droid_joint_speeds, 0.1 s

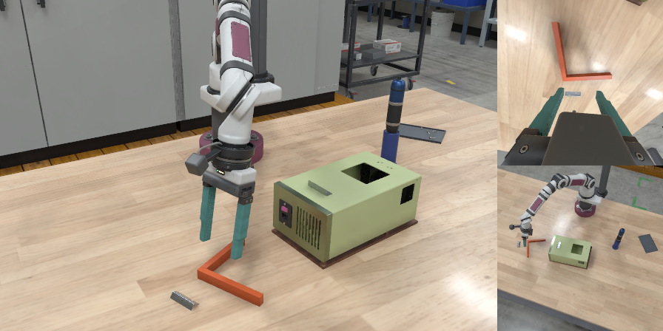R joints 26 53 67 -27 62 -144, 476 -270 93, 5 -18 -98, 95 30 0, 63. Camera 1120 -579 583, -78 44 -44, 49 87 0

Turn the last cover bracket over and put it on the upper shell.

[0.23, 0.40, -0.47, -0.10, -0.14, -0.24, 0.21]
